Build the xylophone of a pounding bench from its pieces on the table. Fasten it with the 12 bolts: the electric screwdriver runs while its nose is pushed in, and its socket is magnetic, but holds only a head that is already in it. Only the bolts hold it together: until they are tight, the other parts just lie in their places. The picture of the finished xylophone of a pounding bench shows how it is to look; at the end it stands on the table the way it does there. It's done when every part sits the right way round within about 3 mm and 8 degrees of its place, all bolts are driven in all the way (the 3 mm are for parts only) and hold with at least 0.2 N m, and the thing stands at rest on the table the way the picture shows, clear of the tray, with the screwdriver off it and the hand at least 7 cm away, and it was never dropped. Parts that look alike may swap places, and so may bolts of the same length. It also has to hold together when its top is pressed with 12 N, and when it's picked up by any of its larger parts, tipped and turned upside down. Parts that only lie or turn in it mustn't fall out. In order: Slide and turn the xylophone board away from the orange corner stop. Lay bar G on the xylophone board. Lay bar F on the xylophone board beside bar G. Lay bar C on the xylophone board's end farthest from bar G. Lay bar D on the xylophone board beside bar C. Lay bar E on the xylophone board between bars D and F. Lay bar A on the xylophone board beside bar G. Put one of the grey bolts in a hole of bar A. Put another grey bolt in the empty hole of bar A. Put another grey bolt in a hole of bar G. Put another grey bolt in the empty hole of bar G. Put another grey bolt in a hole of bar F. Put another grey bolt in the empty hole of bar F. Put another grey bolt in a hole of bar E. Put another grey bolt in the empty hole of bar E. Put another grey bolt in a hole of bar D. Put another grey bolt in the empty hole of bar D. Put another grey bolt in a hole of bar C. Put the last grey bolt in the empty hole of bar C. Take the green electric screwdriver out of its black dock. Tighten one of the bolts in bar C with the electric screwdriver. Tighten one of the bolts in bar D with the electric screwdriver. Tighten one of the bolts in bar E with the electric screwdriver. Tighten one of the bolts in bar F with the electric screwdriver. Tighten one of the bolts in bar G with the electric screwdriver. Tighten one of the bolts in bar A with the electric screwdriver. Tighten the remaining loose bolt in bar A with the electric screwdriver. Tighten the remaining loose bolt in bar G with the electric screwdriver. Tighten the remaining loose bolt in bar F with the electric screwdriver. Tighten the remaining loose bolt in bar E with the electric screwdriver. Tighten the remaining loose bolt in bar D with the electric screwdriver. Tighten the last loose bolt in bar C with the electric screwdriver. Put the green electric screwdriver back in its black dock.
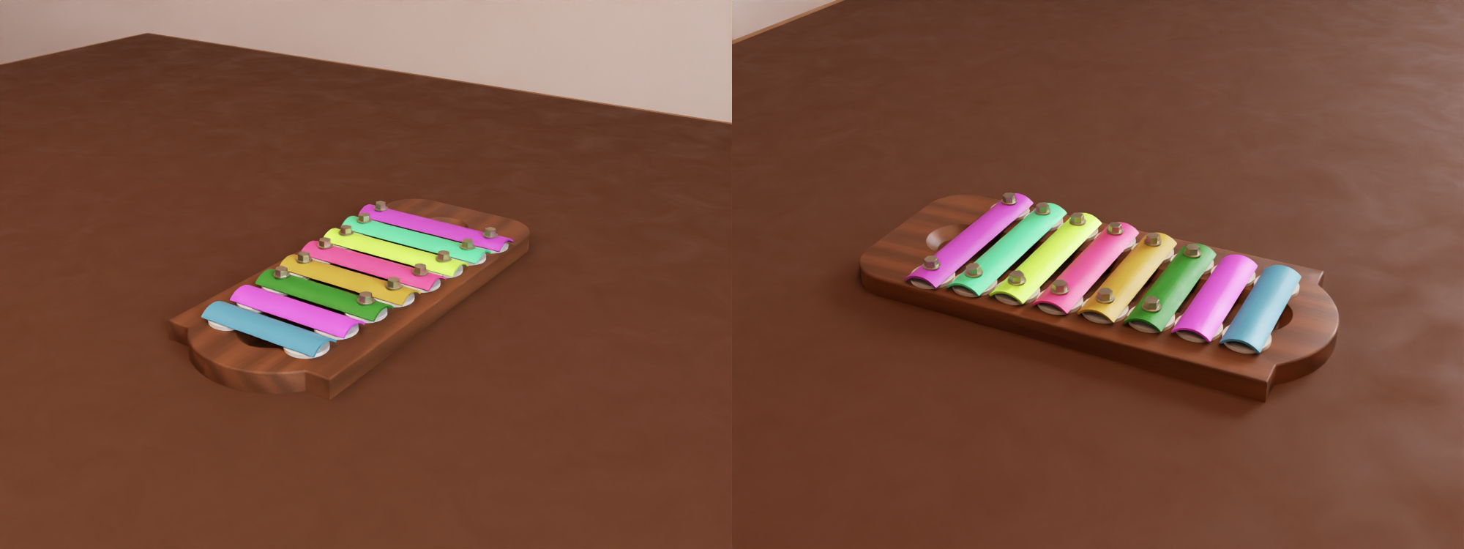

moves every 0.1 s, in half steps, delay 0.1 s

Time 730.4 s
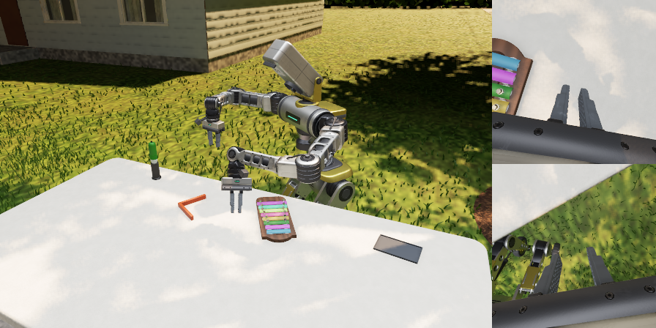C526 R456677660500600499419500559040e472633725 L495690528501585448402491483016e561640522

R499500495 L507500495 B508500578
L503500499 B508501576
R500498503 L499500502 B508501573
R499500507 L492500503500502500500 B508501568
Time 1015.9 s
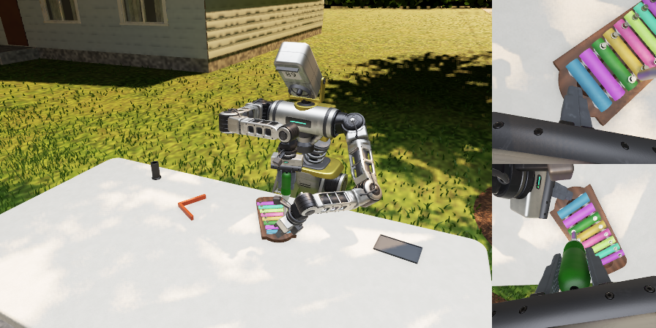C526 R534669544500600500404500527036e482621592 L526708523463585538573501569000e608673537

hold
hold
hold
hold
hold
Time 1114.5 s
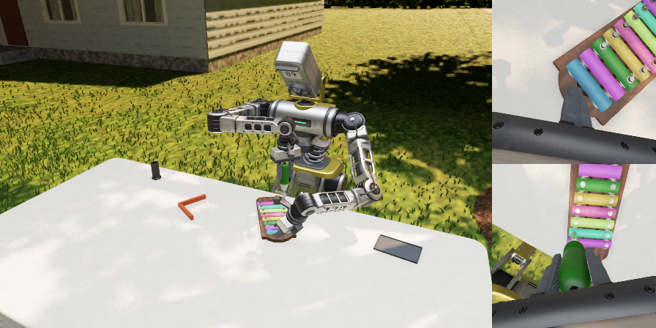C526 R536674573500600500407500464036e470623600 L526708523463585538573501569000e608673537

R499506498
R497508499
R498510501
R498512501
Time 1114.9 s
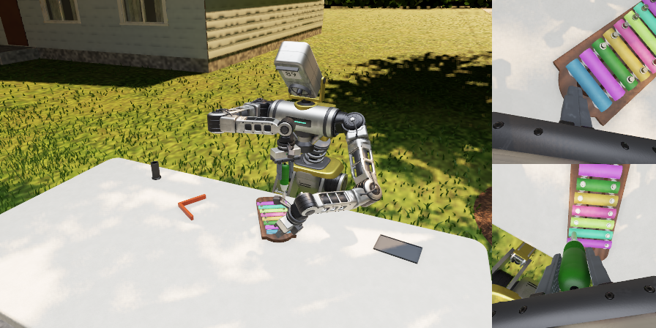C526 R536675573500600500407500464036e469623600 L526708523463585538573501569000e608673537

R499514498
R500514500
R500514500
hold
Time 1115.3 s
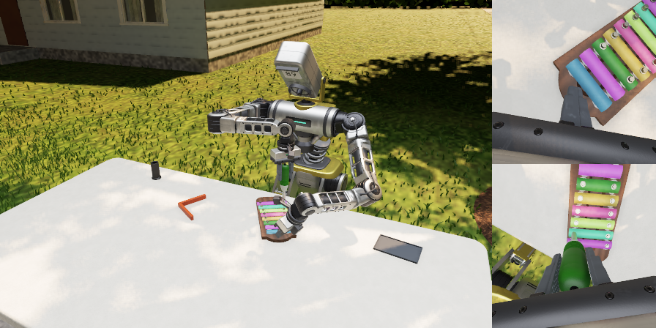C526 R536675573500600500407500464036e470623600 L526708523463585538573501569000e608673537

R498516501
hold
R499516503
hold
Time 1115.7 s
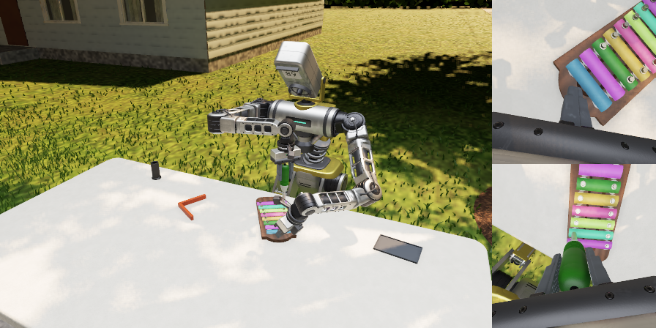C526 R536676573500600500407500464036e470624600 L526708523463585538573501569000e608673537

R498518501
R497518499
hold
hold
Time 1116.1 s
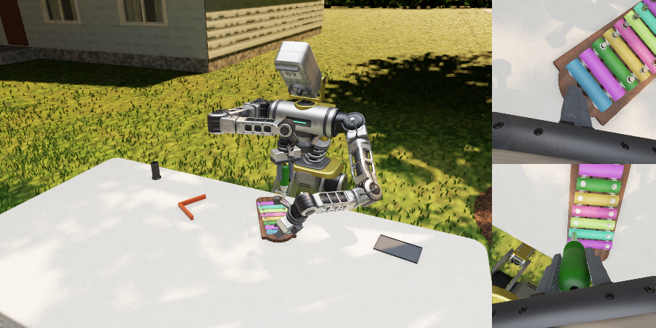C526 R536676573500600500407500464036e469624600 L526708523463585538573501569000e608673537

R498518501
hold
hold
hold
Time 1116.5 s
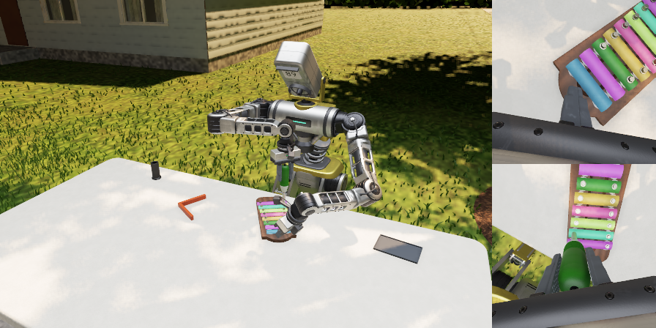C526 R536676573500600500407500464036e469624600 L526708523463585538573501569000e608673537

hold
hold
hold
hold
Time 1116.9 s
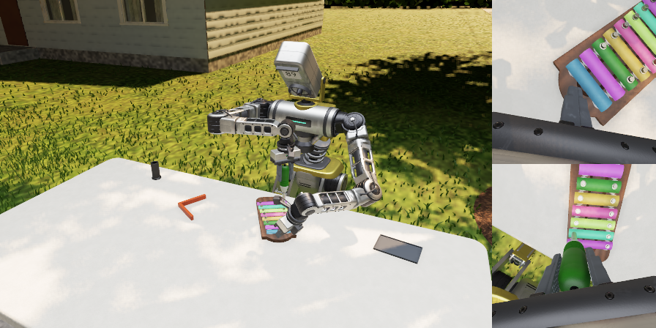C526 R536676573500600500407500464036e469624600 L526708523463585538573501569000e608673537

hold
hold
hold
hold
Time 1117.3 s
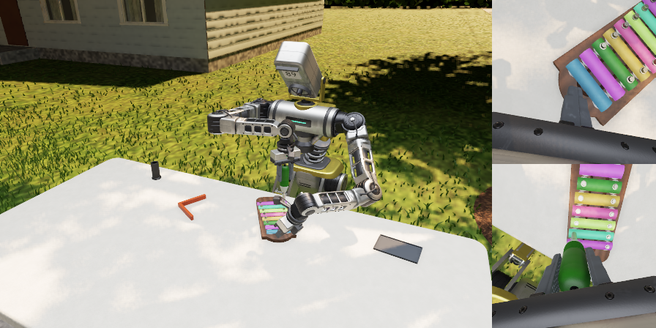C526 R536677573500600500407500464036e469624600 L526708523463585538573501569000e608673537

hold
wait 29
R498510501
R497500499
R497488499
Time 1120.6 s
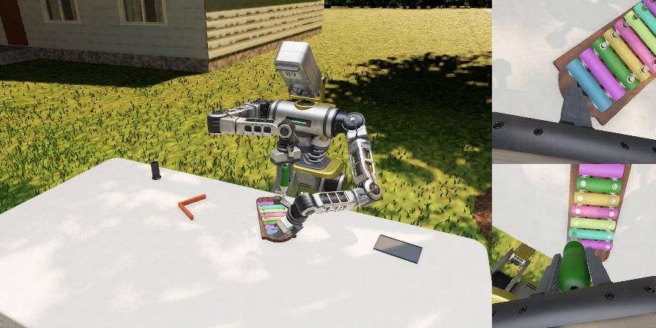C526 R536676573500600500407500464036e469624600 L526708523463585538573501569000e608673537

R496478500
R496466500
R498462501
R501470502
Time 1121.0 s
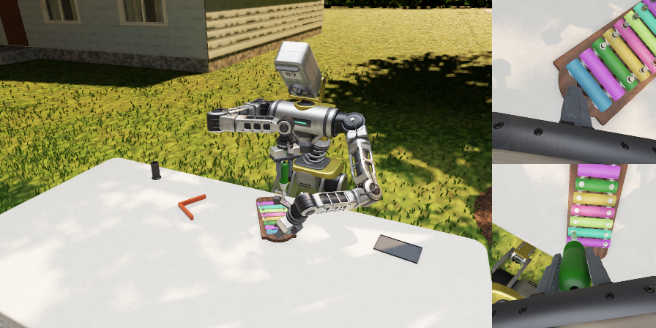C526 R535671573500600500407500464036e469621600 L526708523463585538573501569000e608673537

R503478501
R502486499
hold
R500498500
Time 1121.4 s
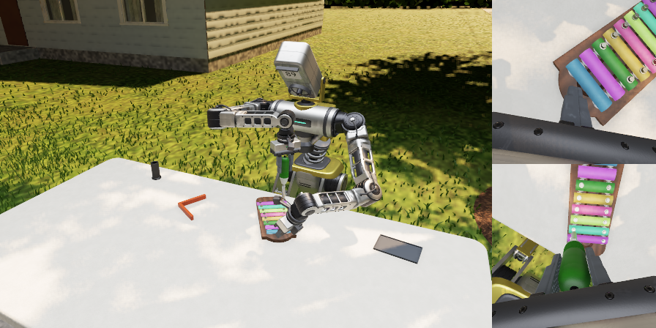C526 R536667573500600500407500464036e470619600 L526708523463585538573501569000e608673537

hold
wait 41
R499500503500496500500
R500500507500492500500
R499504517499482498500
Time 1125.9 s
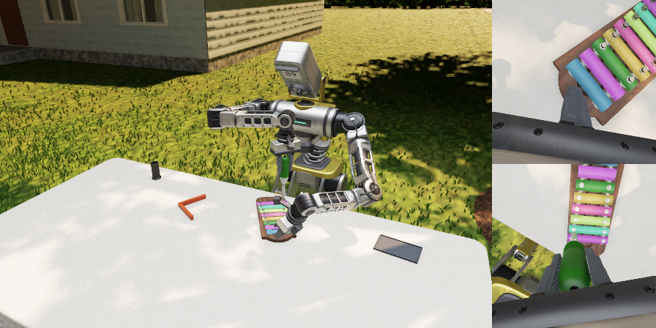C526 R536667574500600500407500462036e469619601 L526708523463585538573501569000e608673537

R500508529499472498500
R500508526500476500500
R503506515500484500500
R503504508
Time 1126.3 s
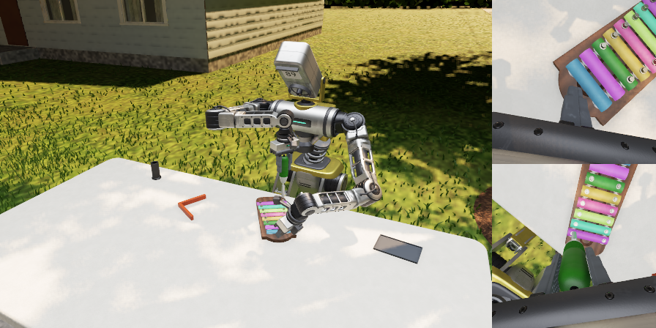C526 R536669579500600500415500447036e468621602 L526708523463585538573501569000e608673537

hold
hold
hold
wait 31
R500504500
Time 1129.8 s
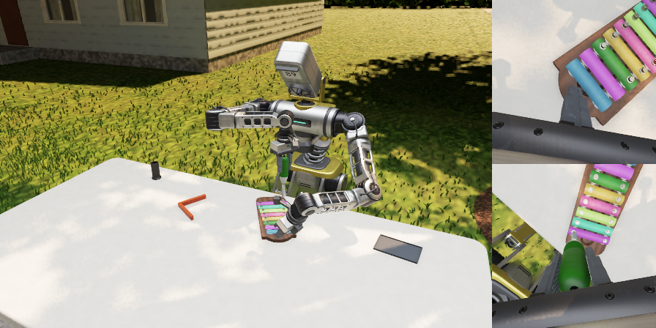C526 R536669580500600500416500446036e468621602 L526708523463585538573501569000e608673537

R500510500
R500512500
R500510500
R500508500
